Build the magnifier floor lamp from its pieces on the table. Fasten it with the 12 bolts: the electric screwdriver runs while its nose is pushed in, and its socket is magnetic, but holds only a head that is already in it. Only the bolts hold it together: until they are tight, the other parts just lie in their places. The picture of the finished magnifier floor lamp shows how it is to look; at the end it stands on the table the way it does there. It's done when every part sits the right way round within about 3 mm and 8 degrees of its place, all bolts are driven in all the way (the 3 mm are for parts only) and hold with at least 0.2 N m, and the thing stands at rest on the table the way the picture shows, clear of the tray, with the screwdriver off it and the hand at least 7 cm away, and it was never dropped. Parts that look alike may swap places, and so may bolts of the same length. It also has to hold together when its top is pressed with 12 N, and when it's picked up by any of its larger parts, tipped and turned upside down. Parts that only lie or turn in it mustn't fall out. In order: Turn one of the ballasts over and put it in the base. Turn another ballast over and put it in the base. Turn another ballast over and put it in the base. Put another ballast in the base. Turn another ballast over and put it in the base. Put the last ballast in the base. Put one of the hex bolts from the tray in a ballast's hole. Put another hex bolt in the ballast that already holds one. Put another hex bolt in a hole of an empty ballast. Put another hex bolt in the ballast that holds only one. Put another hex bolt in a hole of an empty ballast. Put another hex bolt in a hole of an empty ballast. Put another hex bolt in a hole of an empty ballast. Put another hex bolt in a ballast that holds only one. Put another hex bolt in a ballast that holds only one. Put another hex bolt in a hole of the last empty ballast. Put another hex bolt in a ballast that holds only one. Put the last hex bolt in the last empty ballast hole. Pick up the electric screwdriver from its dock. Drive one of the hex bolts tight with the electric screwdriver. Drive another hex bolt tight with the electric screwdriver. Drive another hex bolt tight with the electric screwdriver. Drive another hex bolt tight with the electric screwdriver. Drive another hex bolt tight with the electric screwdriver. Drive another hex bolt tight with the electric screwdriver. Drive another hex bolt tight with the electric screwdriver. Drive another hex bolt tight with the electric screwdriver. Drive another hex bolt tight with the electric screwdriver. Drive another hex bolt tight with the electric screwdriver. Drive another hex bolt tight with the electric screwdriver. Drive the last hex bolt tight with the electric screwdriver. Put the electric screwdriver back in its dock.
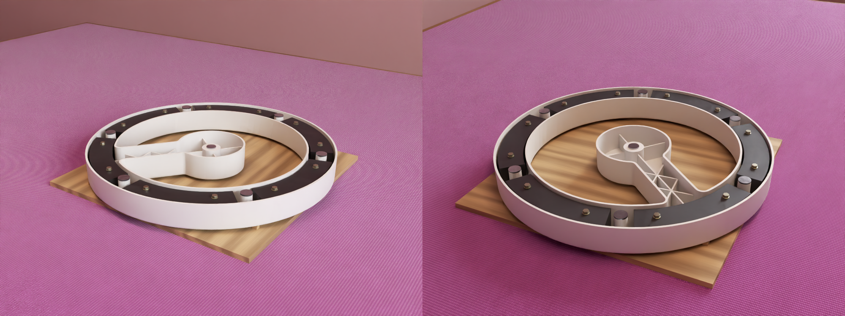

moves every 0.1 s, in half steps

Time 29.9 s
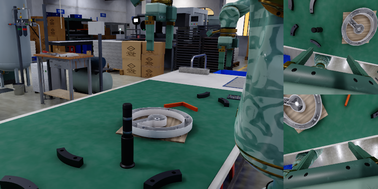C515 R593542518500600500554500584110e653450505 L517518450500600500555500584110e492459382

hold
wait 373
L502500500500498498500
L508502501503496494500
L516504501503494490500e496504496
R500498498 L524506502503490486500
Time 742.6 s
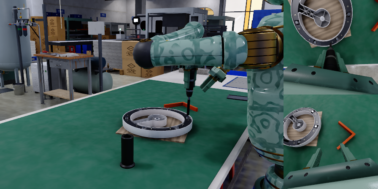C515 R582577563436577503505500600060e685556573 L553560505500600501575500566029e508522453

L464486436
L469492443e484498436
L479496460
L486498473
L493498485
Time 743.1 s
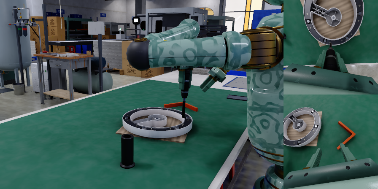C515 R582577563436577503505500600060e684557573 L546559494500600501575500566029e504521438

hold
hold
hold
hold
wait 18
L500504498
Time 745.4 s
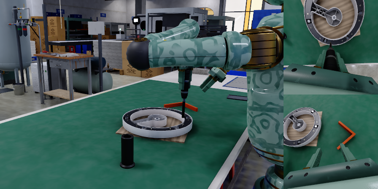C515 R582577563436577503505500600060e684557573 L546559493500600500575500566029e504521437

L502514498
L502522498
L502524498
L502520496
L502512498
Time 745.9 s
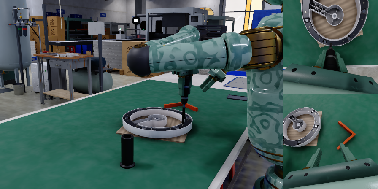C515 R582577563436577503505500600060e684557573 L546565493500600500575500566029e504525437

L502504498
L500502500
L500502500
L500502498
hold
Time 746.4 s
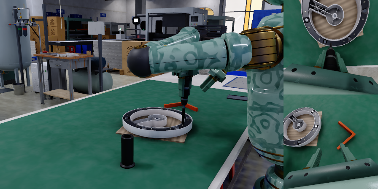C515 R582577563436577503505500600060e684557573 L546566493500600500575500566029e504526436

hold
L500504500
L502504500
hold
hold
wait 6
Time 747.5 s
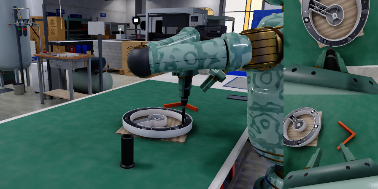C515 R582577563436577503505500600060e684557573 L546566493499600500575500566029e504526436

hold
L500506498
hold
hold
L502506500
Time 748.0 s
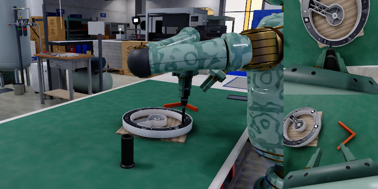C515 R582577563436577503505500600060e684557573 L546567493500600500575500566029e504526436

hold
hold
hold
hold
hold
